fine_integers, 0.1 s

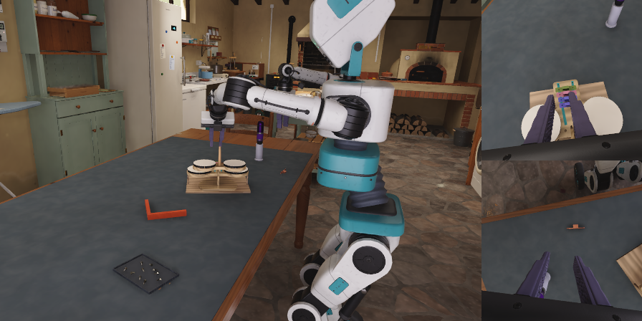R 369 -417 985, -1 -2 -100, 35 94 -2, 45. L 582 -92 943, 25 -52 -82, -91 -42 -1, 27. Base. Camera 24 1240 1311, 30 -91 -29, -94 -33 4
36899,-41660,98464,-5527,-30894,361,4468,58196,-9245,94270,23004,-14687,7390,2665,0,0,0

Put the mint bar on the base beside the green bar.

36602,-41262,97235,-1450,-31296,327,4668,57039,-5219,97465,23417,-15086,6538,2665,-3,2,2
